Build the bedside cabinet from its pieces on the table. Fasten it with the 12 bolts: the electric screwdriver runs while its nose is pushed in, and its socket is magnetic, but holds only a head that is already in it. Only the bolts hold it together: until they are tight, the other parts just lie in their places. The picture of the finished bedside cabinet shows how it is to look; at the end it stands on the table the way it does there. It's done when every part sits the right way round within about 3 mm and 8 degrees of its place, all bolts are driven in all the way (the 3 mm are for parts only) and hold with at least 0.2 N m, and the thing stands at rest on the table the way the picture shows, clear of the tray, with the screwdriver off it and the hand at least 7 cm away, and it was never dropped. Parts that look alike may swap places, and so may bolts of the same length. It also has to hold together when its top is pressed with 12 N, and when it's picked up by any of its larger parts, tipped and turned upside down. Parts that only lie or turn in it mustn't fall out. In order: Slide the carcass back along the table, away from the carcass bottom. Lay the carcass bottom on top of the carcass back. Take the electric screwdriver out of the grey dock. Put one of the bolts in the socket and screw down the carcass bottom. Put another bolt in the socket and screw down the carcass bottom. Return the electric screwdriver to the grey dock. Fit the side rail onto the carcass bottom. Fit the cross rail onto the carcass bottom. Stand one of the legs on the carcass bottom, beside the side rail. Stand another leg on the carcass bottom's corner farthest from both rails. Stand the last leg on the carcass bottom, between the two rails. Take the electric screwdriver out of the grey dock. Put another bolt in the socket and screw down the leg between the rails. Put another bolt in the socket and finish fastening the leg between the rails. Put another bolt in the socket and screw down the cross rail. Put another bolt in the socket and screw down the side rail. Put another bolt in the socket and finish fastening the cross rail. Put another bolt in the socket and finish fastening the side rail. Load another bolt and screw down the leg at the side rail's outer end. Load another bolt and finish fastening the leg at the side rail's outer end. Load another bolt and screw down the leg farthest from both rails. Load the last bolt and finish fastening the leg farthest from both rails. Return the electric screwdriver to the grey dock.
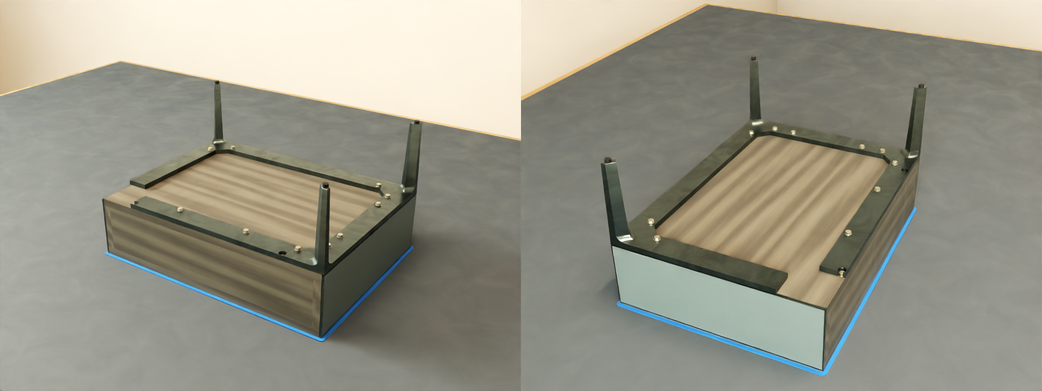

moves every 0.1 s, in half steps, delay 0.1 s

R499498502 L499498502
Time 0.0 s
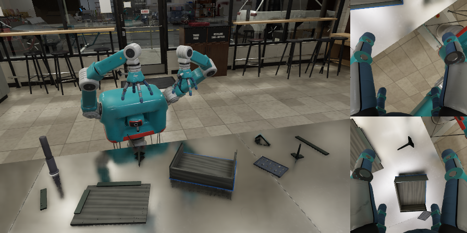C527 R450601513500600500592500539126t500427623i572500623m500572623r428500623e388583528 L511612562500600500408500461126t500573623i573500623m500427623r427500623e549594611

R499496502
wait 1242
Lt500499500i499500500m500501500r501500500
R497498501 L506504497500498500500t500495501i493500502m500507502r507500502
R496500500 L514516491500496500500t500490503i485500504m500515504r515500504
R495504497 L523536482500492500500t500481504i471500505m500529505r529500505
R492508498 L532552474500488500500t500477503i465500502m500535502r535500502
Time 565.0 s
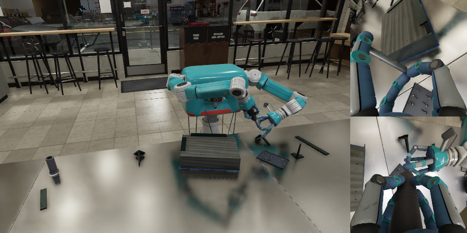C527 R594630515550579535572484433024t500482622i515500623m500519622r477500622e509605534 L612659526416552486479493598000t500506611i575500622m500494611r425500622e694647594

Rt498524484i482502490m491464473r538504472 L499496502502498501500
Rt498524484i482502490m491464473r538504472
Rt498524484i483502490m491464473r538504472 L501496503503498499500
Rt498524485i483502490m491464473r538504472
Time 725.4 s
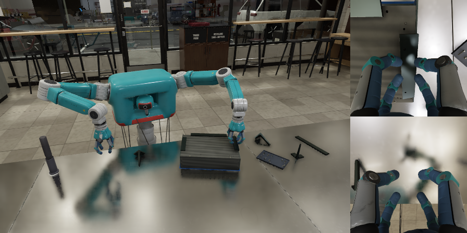C527 R406666492500600500418500557046t500471623i530500623m500530623r470500623e340592517 L578672515499600500578501563031t500521620i523500621m500477621r477500621e572603586

Li490505497m495512496r521504488
Li490505496m495512495r521504488
Li490505496m495512495r520504488
Li490505496m495512495r521504488
Li490505496m495512495r521504488
Li490505496m495512495r521504488
Li490505496m495512495r521504488
Li490505497m495512496r521504489
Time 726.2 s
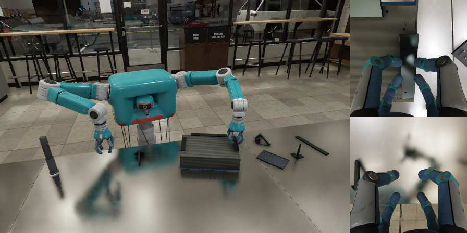C527 R406666492500600500418500557046t500471623i530500623m500530623r470500623e340592517 L578672515499600500578501563031t500521620i522500621m500477621r477500621e572603586

Li490505497m495512496r521504489
Li490505496m495512495r521504488
Li490505496m495512495r521504488
Li490505496m495512495r521504488
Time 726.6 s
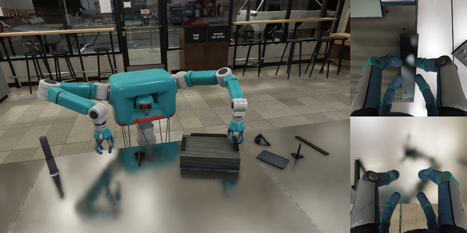C527 R406666492500600500418500557046t500471623i530500623m500530623r470500623e340592517 L578672515499600500578501563031t500521620i523500621m500477621r477500621e572603586

Li490505496m495512495r521504488
Li490505496m495512495r521504488
Li490505496m495512495r521504488
Li490505496m495512495r521504488
Li490505496m495512495r521504488
Li490505496m495512495r521504488
Li490505497m495512496r521504488
Li490505497m495512496r521504488
Li490505497m495512496r521504488
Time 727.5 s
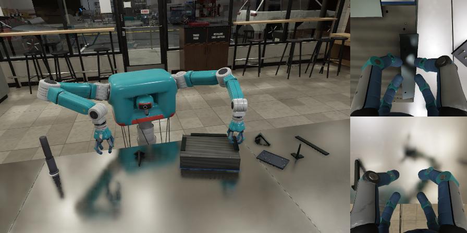C527 R406666492500600500418500557046t500471623i530500623m500530623r470500623e340592517 L578672515499600500578501563031t500521620i523500621m500477621r477500621e572603586

Li490505496m495512495r521504487
Li490505496m495512495r521504488
Li490505496m496512495r521504488
Li490505496m495512495r521504488
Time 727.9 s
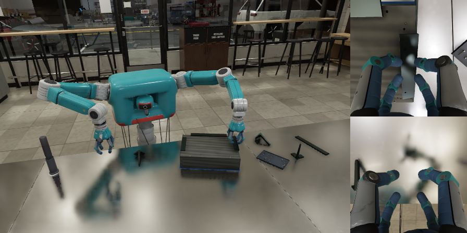C527 R406666492500600500418500557046t500471623i530500623m500530623r470500623e340592517 L578672515499600500578501563031t500521620i523500621m500477621r477500621e572603586

Li490505496m495512495r521504488
Li490505497m495512496r520504489
Li490505497m495512496r520504489
Li490505496m495512495r521504488
Li490505496m496512495r521504488
Li490505496m496512495r521504488
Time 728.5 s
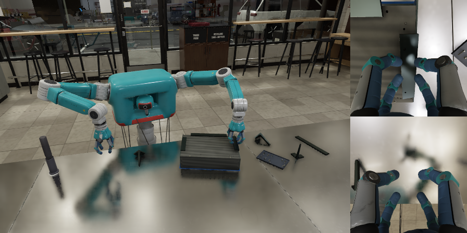C527 R406666492500600500418500557046t500471623i530500623m500530623r470500623e340592517 L578672515499600500578501563031t500521620i523500621m500477621r477500621e572603586

Li490505496m496512495r521504488
Li490505496m496512495r521504488
Li490505496m496512495r521504488
Li490505497m496512496r520504489
Li490505497m496512496r521504489
Li490505497m496512496r521504489
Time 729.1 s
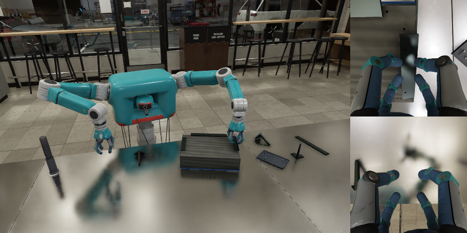C527 R406666492500600500418500557046t500471623i530500623m500530623r470500623e340592517 L578672515499600500578501563031t500521620i523500621m500477621r477500621e572603586

Li490505496m496512495r521504488
Li489505496m496512495r521504488
Li489505496m496512495r521504488
Li490505496m496512495r521504488
